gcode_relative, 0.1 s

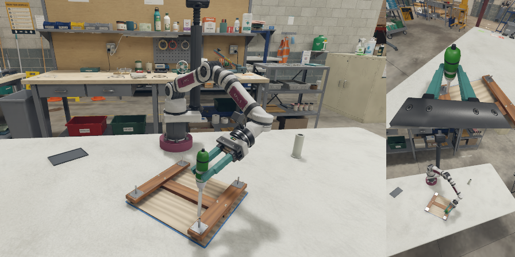R 588 27 958, 43 -81 -40, -88 -48 2, 31. Camera 1093 -66 1278, -92 13 -36, 13 99 2

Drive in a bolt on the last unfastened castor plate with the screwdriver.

G91 G1 X-15.9 Y15.5 Z2.8 A-1.0 B0.6 C-1.5 S0.2
